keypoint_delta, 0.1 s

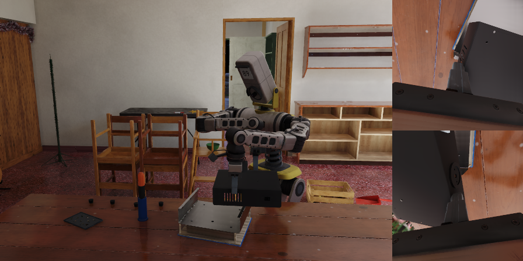R 261 480 1403, -3 92 -38, 10 38 92, 0. L 139 474 1160, -1 100 5, 12 -5 99, 0. Base. Camera 702, 0 21 98, 100 1 0

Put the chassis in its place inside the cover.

R504499491500495491499496490 L520500495503499514504501506 B499500491
